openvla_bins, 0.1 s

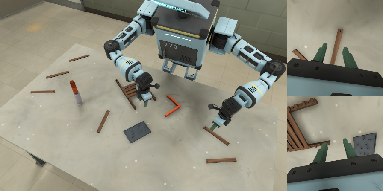R -3 40 1289, -3 60 80, 49 70 -51, 46. L 418 179 1195, -14 59 79, 70 -51 50, 46. Base. Camera 1118, 0 -65 -76

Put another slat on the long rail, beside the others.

128 128 128 128 128 128 106 131 129 128 126 133 123 106 128 128 128
